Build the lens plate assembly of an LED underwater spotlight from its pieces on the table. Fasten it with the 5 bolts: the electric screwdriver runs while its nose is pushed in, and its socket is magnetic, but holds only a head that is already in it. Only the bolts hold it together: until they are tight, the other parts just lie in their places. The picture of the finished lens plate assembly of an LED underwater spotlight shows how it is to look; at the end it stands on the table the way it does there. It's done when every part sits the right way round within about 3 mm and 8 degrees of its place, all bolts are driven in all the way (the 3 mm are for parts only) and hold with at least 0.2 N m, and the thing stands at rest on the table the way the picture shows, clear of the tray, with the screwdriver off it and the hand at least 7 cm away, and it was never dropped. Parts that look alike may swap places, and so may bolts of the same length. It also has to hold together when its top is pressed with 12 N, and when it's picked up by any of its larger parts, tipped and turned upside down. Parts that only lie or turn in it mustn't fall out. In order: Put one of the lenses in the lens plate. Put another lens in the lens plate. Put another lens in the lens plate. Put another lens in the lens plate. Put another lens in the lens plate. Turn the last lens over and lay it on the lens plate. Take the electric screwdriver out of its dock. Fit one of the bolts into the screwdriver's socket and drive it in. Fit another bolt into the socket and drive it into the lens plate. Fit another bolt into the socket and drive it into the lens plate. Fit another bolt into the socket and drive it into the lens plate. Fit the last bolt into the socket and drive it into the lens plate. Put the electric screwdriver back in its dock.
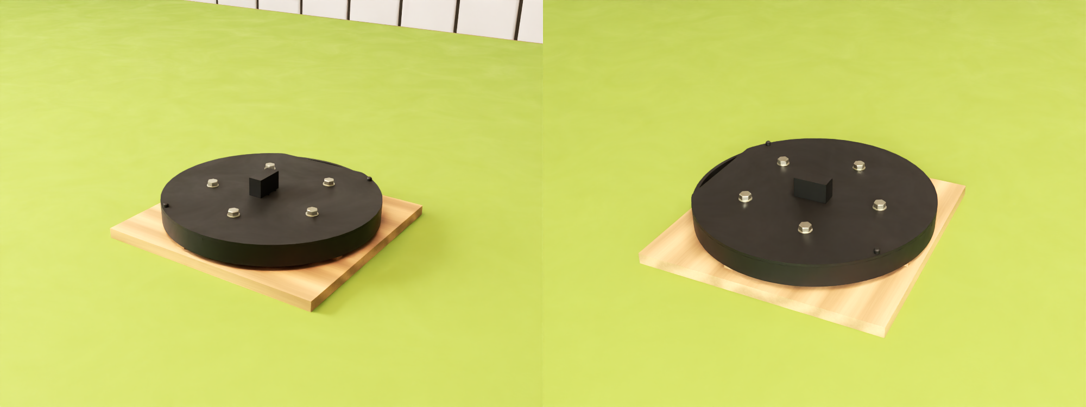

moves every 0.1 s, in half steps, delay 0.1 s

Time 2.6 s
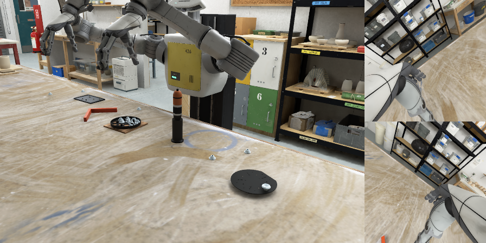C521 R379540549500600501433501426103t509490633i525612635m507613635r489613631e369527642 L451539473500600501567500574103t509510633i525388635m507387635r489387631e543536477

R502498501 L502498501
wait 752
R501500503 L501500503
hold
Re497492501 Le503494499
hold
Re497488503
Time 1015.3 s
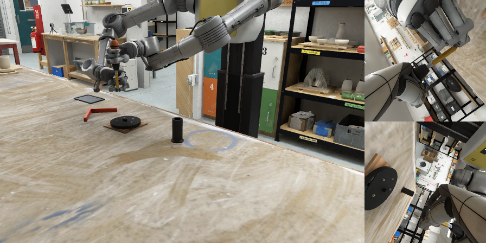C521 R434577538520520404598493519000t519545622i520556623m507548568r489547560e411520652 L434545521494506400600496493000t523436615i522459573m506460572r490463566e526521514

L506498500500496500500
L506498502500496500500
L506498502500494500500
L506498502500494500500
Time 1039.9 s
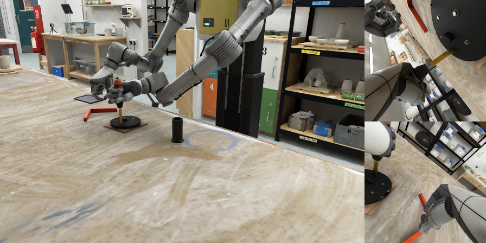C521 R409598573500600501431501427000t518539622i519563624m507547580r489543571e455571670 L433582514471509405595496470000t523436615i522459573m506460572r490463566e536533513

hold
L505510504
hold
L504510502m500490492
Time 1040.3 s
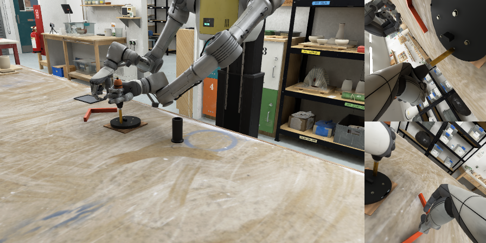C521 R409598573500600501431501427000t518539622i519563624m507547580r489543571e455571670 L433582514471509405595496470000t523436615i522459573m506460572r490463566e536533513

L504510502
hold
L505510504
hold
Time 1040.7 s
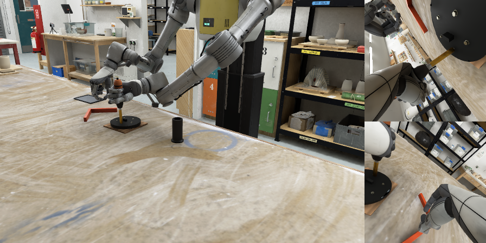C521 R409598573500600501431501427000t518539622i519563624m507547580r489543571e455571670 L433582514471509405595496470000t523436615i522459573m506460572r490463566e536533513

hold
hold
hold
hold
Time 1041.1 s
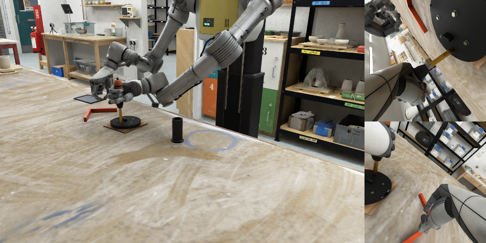C521 R409598573500600501431501427000t518539622i519563624m507547580r489543571e455571670 L433582514471509405595496470000t523436615i522459573m506460572r490463566e536533513

hold
hold
hold
Lr499492494
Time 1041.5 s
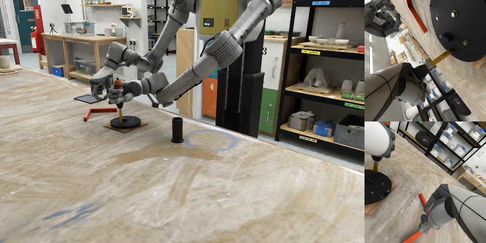C521 R409598573500600501431501427000t518539622i519563624m507547580r489543571e455571670 L433583514471509405595496470000t523436615i522459573m506460572r490463566e536533513

hold
hold
hold
hold
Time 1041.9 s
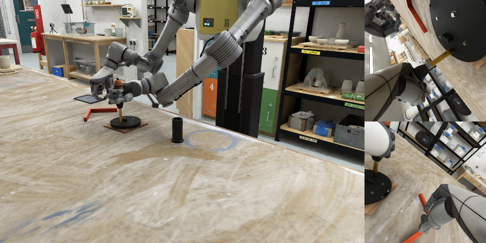C521 R409598573500600501431501427000t518539622i519563624m507547580r489543571e455571670 L433583514471508405595496470000t523436615i522459573m506460572r490463566e536533513

hold
Li501491489
hold
hold
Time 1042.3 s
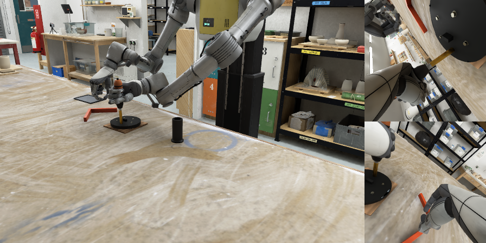C521 R409598573500600501431501427000t518539622i519563624m507547580r489543571e455571670 L433583514471508405595496470000t523436615i522459573m506460572r490463566e536533513

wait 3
Lm499490492
hold
L503504503
L503500503
L502498501r500492493
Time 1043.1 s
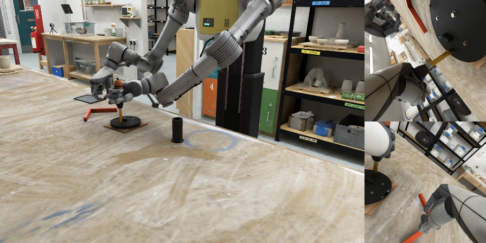C521 R409598573500600501431501427000t518539622i519563624m507547580r489543571e455571670 L433582514471508405595496470000t523436615i522459573m505460572r490463566e536533513

L502498496503500499500m500490492
L500504489512500496500
L498510480520500493500
L494516474527500492500
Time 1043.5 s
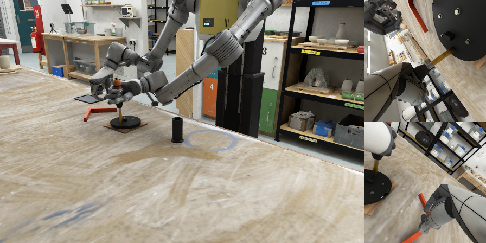C521 R409598573500600501431501427000t518539622i519563624m507547580r489543571e455571671 L432583512471517406595495470000t523436615i522459573m506460572r490463566e537532511

L493520471530502491500m501490492e507484483
L493520471532502490500
L495520472532500490500i500492488
L495520476530500491500
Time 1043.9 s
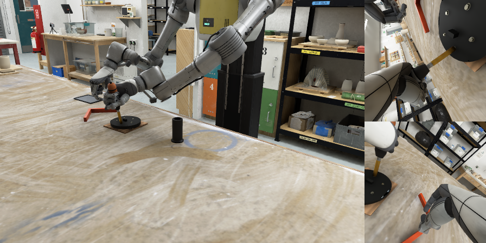C521 R409598573500600501431501427000t518539622i519563624m507547580r489543571e455571671 L430588506473540412595495469000t523436615i522459573m506460572r490463566e539528507

L497516481526500494500
L500504489517500496500r499492493
L502488494507500499500
L504470502500502500500e498480490
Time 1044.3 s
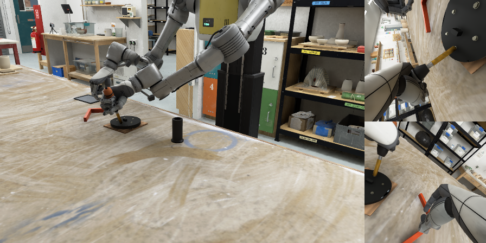C521 R408598573500600501431501427000t518539622i519563624m507547580r489543571e455571671 L430591503475552418595496468000t523436615i521459573m506460572r490463566e540527505

L504458506495500502500m499490492
L506446511487500505500i501492488
L506440516480500507500e491482496
L509438519475500507500
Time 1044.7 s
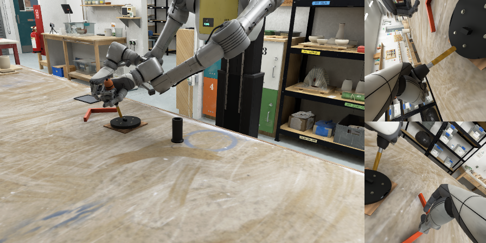C521 R409598573500600501431501427000t518539622i519563624m507547580r489543571e455571671 L430581505473544414595496468000t523436615i522459573m506460572r490463566e540522503

L508440523475500509500
L510450524475498509500e484492506
L508458523477498508500
L506470518482500506500
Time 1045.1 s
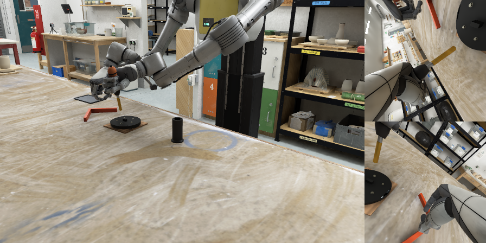C521 R409598573500600501431501427000t518539622i519563624m507547580r489543571e455571671 L432569510471526408595496469000t523436615i522459573m506460572r490463566e538520504

L506478511488500504500
Lm500490492
hold
L502498501
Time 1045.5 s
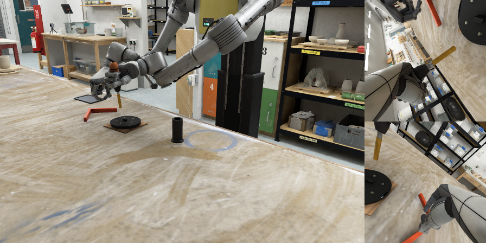C521 R409598573500600501431501427000t518539622i519563624m507547580r489543571e455571671 L432567511471520407595495469000t523436615i522459573m506460572r490463566e537520504

hold
hold
hold
hold
hold
hold
hold
hold
hold
hold
hold
hold
Lm501490492
hold
hold
Lm500490492
hold
hold
hold
hold
hold
Lm499490492
hold
hold
hold
hold
hold
Lm500490492
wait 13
Li500492487
hold
hold
hold
hold
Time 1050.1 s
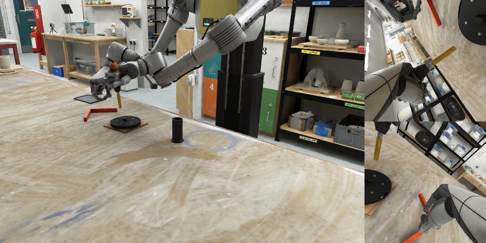C521 R409598573500600501431501427000t518539622i519563624m507547580r489543571e455571671 L432567511471520407595495469000t523436615i521459573m506460572r490463566e537520504

hold
hold
Lm501490492
hold
hold
Lm500490492
Li501492488
hold
hold
hold
hold
hold
Lm499490492
hold
hold
hold
hold
hold
hold
Lm500490492
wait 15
Li500492488m501490492
hold
hold
hold
hold
Lm500490492
hold
hold
hold
Lm499490492
hold
hold
hold
hold
hold
hold
R502492501t500498500i500502500 L504492500i501492488
R502484501 L504484500
R504470500 L510474498
R506458500 L518464494m500490492
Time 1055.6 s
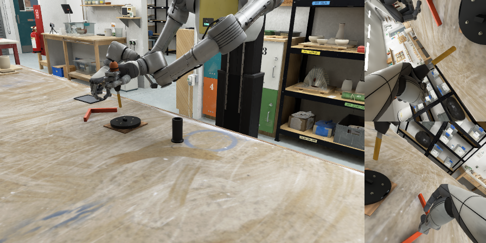C521 R408596573500600501431501427002t517537622i519565624m507547580r489543571e455571670 L432565511471520407595495469000t523436615i522459573m506460572r490463566e538519503

R501442503498502499500 L536464487497498501500e521476476
R493430506498504499500 L559474477497498503500
R490422509498508499500 L578486470495498502500
R488416512500510500500 L588492465495498502500e566490462
